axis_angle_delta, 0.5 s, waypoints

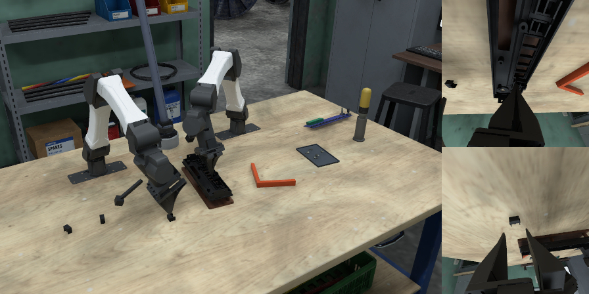R 440 -221 50, 3 50 -87, -100 7 1, 40. L 364 -18 69, 41 3 -91, 16 98 11, 0. Camera 1456 -687 853, -74 48 -48, 54 84 0

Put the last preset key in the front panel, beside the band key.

right position: 0.0 0.0 0.0
left position: 0.1 0.0 -1.0; rotation: 0.02 1.00 0.01 0.4; gripper: 0.0
